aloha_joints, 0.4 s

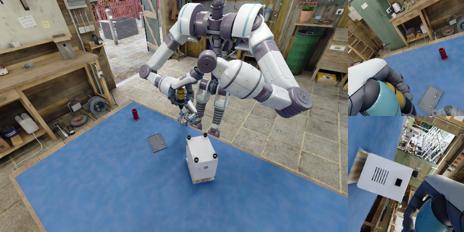R joints 40 37 -84 124 -49 -53 9, 515 65 198, 98 -9 -19, 12 99 13, 0, tips 24 50 133, 28 66 135, 9 56 78. L joints 53 45 -44 129 66 -80 9, 510 63 355, 1 -1 -100, -54 84 -1, 27, tips 22 -32 153, 34 -78 154, 9 -81 154. Torso joints 565. Base. Camera 1087 481 843, -60 -49 -64, -60 80 -5
[0.931, 0.779, -0.764, 2.256, 1.145, -1.394, 0.161, 0.23, 0.022, -0.032, 0.153, 0.034, -0.078, 0.154, 0.009, -0.081, 0.154, 0.698, 0.643, -1.474, 2.160, -0.849, -0.930, 0.160, 0.00, 0.024, 0.050, 0.133, 0.028, 0.066, 0.135, 0.009, 0.056, 0.078, 0.565, 0.000, 0.000, 0.000]

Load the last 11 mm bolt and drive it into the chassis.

[0.932, 0.778, -0.764, 2.257, 1.146, -1.396, 0.162, 0.10, 0.024, -0.064, 0.142, 0.031, -0.064, 0.149, 0.008, -0.063, 0.146, 0.697, 0.643, -1.474, 2.161, -0.849, -0.931, 0.161, 0.00, 0.026, 0.054, 0.131, 0.029, 0.062, 0.132, 0.009, 0.056, 0.078, 0.565, 0.000, 0.000, 0.000]
